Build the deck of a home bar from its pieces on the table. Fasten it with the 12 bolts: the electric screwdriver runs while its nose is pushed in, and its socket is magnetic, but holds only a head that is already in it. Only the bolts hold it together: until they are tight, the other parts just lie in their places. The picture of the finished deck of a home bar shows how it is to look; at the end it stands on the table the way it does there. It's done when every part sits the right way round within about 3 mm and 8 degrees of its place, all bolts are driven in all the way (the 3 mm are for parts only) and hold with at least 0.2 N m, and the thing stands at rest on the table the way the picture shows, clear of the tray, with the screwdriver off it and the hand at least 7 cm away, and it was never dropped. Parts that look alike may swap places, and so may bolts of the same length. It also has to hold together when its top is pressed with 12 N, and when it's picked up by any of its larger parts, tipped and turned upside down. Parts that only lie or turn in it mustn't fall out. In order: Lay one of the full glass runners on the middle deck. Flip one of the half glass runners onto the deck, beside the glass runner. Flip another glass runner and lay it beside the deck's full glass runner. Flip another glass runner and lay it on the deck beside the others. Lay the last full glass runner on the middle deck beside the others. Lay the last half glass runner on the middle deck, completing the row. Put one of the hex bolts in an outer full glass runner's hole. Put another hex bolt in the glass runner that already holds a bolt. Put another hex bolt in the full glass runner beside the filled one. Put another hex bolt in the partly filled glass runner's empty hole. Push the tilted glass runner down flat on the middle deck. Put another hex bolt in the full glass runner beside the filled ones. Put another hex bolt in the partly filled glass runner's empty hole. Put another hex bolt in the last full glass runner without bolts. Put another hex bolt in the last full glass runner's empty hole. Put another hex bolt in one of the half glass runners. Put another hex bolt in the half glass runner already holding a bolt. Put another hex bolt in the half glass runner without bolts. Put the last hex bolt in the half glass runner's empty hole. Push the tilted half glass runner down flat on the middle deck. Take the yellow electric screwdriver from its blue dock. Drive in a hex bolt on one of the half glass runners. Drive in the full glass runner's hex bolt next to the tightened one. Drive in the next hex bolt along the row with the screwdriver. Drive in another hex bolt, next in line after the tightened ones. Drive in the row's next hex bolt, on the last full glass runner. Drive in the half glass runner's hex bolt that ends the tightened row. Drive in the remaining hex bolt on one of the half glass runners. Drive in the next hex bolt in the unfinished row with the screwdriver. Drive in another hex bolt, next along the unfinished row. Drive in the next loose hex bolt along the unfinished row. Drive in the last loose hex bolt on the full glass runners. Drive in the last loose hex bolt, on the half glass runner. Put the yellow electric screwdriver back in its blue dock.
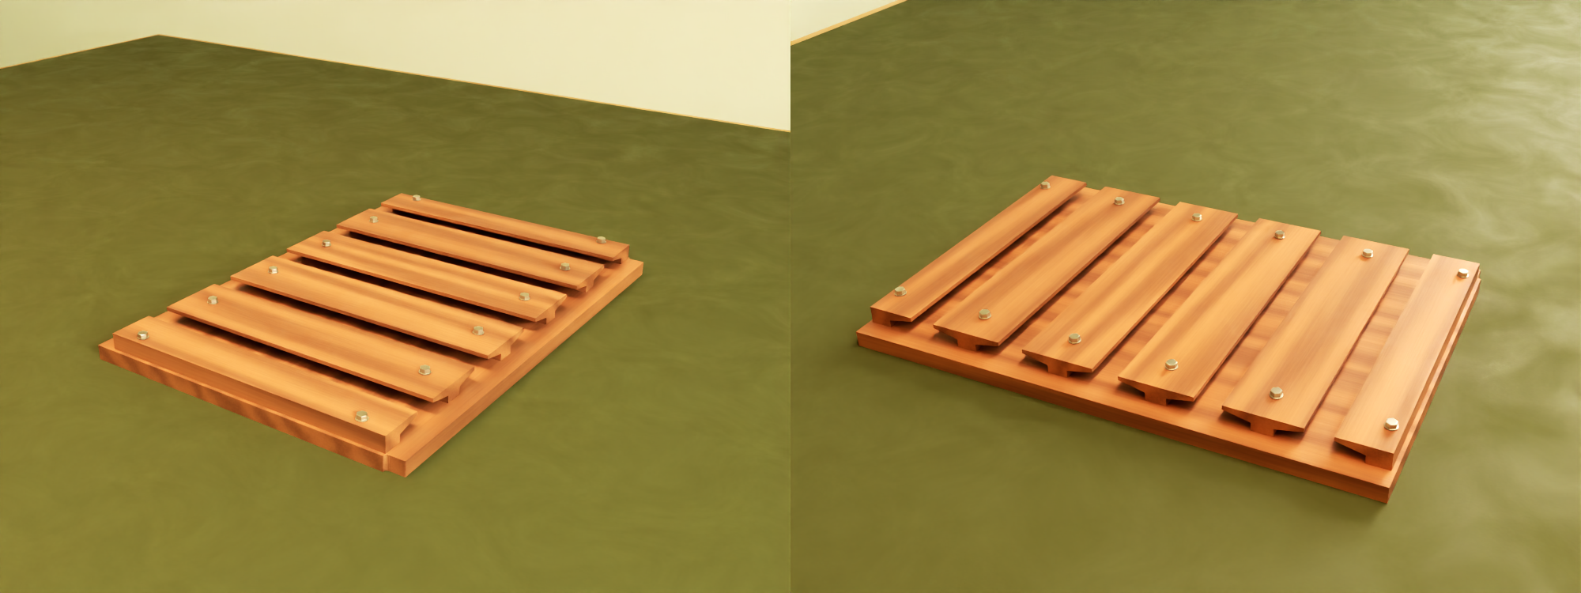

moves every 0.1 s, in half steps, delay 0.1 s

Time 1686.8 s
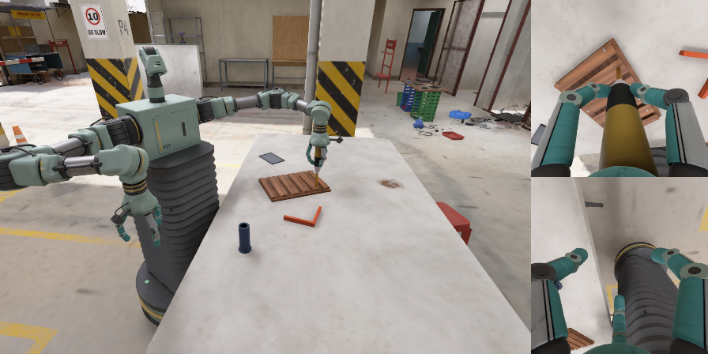C527 R413630414500600501426499568096t500444647i548528647m451528647e344573406 L564634547503600497525496403030t500524645i517488646m480487646e516571602

hold
hold
hold
hold
